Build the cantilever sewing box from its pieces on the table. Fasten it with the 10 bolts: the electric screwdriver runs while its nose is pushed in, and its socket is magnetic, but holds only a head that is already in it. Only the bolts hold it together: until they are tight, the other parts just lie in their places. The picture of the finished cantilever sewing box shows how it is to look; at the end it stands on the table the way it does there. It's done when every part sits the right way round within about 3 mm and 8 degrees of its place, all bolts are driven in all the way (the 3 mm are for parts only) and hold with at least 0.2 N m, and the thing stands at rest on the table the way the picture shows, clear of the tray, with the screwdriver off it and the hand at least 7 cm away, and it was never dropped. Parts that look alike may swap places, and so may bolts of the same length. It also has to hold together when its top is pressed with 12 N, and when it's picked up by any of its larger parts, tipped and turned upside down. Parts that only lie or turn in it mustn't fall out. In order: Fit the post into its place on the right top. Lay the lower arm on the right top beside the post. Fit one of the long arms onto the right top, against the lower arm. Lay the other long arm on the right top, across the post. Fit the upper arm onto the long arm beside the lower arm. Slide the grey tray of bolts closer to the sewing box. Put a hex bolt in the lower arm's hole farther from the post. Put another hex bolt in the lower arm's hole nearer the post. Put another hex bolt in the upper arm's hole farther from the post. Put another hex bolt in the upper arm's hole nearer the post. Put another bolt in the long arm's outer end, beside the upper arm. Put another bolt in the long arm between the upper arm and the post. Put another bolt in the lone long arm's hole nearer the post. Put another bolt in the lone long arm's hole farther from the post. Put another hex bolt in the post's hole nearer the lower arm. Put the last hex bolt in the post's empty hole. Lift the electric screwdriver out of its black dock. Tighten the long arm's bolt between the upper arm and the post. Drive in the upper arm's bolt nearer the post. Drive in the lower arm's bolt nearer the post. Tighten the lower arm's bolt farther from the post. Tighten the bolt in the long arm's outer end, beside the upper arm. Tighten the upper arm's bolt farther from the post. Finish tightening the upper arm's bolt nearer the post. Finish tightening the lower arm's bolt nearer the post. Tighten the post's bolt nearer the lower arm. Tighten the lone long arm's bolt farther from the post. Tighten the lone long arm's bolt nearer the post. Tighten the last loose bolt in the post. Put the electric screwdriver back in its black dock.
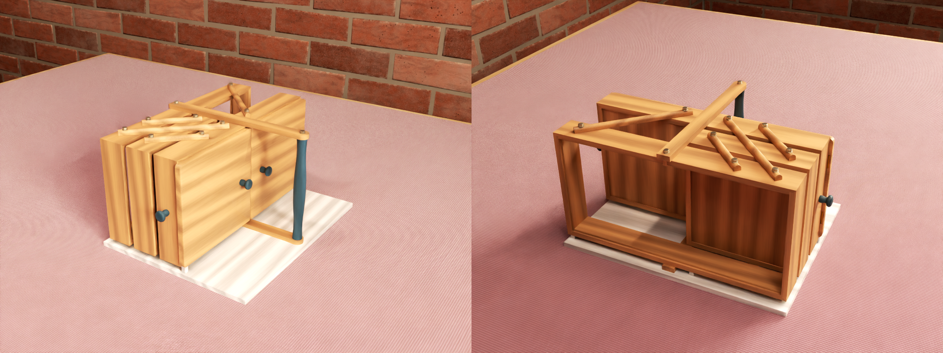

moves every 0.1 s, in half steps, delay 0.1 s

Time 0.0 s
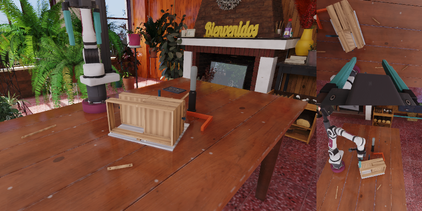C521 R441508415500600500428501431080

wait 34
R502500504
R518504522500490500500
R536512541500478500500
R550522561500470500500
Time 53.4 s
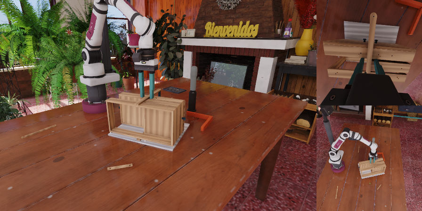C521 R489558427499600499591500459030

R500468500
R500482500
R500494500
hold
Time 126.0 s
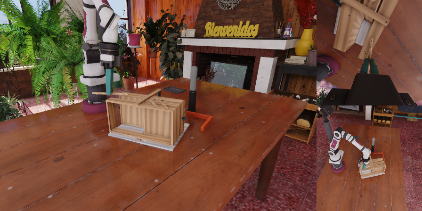C521 R455553422488599501496500400006

R552498522501462498500
R548506525501462498500
R545514526501464498500
R536524522500472500500
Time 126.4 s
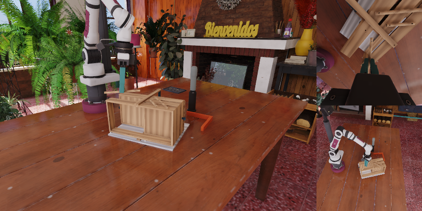C521 R466553427489599498524501403006

R523532516500480500500
R511524509
hold
R500502500501500498500
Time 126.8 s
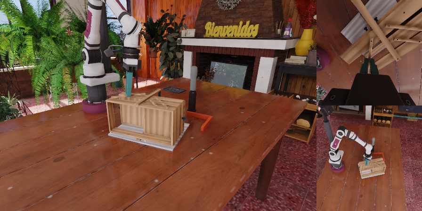C521 R470558430489599497535501406006

hold
hold
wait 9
R502502501
R502506501
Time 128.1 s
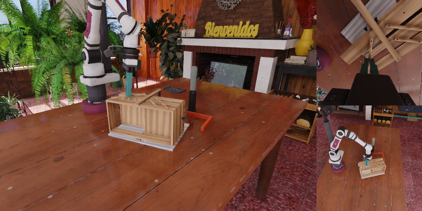C521 R470558430489599497535501406006

R500510500500498500500
R500510500
hold
hold
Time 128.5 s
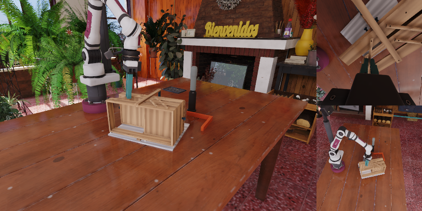C521 R470560430489599497536501407006

hold
hold
R500502500500500500515
R500502500500500500508
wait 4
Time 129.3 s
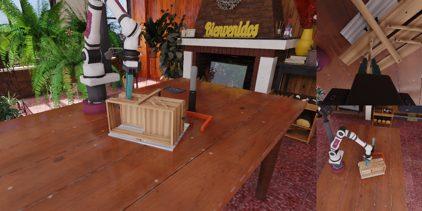C521 R470560430489599497536501407014

R500500500500500500508
R500492500
R500480500
R500470500
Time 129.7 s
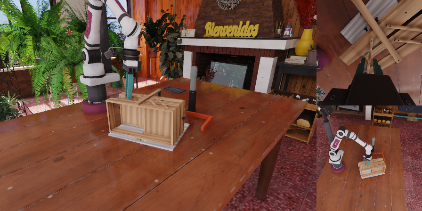C521 R470559430489599497536501407022

R500466500
R500476500
hold
hold
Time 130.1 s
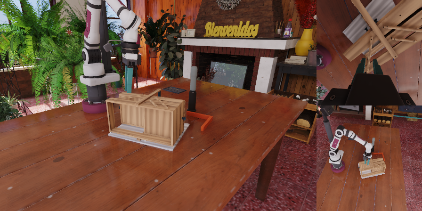C521 R470553430490599497536501407022

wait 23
R500498500
R484484496498506499500
R466468487498512496500
R439470477497522494500
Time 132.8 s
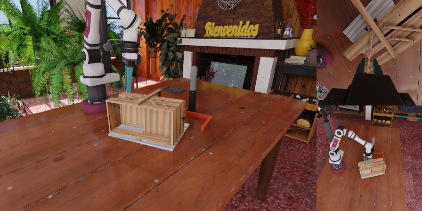C521 R469552429490599496535500406022

R418484470495530493512
R406500467493534492500
R402510465492536491500
R401516464492536491500
